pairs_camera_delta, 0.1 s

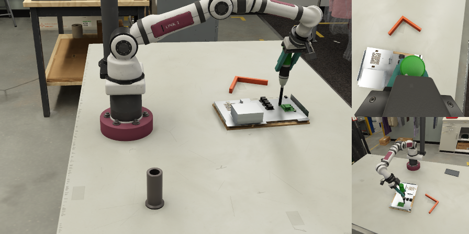R 370 -170 1582, -15 54 83, 97 -10 23, 33. Camera 1496, 2 -88 -47

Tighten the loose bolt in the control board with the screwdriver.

position x=+0 y=+1 z=+1 rotation rx=-0.2 ry=+0.1 rz=-0.1 grip=-10
